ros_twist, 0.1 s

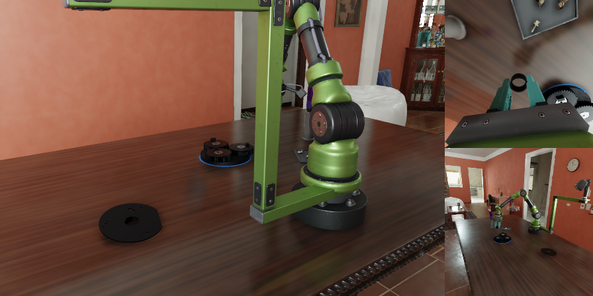R 415 -183 836, 7 -3 -100, -73 68 -7, 33. Camera -494 604 1175, 80 -51 -33, -54 -84 0

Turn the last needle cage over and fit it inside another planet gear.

twist: {linear: {x: -0.010, y: 0.232, z: 0.034}, angular: {x: -0.15, y: -0.26, z: 0.46}}
gripper: {position: 0.000}
